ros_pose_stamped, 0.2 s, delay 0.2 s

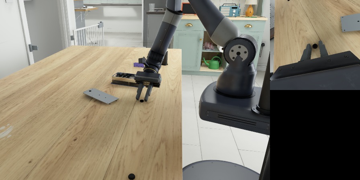R 406 168 17, -9 79 -60, 99 11 0, 27. Base. Camera -5 991 429, 44 -81 -38, -88 -47 0
pose: {position: {x: 0.4056, y: 0.1683, z: 0.0169}, orientation: {x: -0.597, y: -0.667, z: -0.298, w: 0.332}}
gripper: {position: 0.0271}
base: {forward: 0.0000, left: 0.0000, turn_left: 0.000}

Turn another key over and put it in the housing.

pose: {position: {x: 0.4039, y: 0.1726, z: 0.0184}, orientation: {x: -0.646, y: -0.697, z: -0.211, w: 0.228}}
